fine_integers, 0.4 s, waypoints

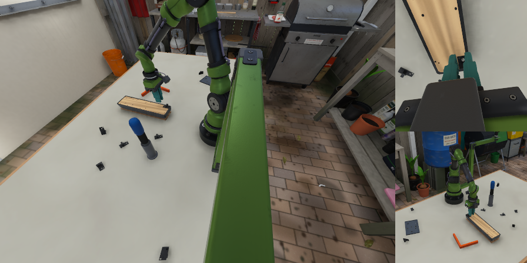R 331 -93 91, -5 0 -100, -8 -100 0, 13. Camera -3 427 540, 14 -60 -78, -97 -23 0
33081,-9255,9085,-31377,1260,749,1300

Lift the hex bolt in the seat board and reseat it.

31885,-8586,5965,-31351,-2599,1082,1300
